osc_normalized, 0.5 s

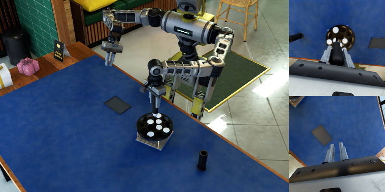R 426 -289 286, 42 0 -91, 78 -50 37, 16. L 550 101 268, 0 1 -100, -34 -94 -1, 35. Base. Camera 1542 733 1280, -63 -44 -64, -57 82 -1

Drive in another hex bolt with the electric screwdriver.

[0.000, 0.000, 0.000, 0.000, 0.000, 0.000, 0.72, 0.000, -0.001, -0.008, 0.000, 0.000, 0.000, 0.55, 0.000, 0.000, 0.000]
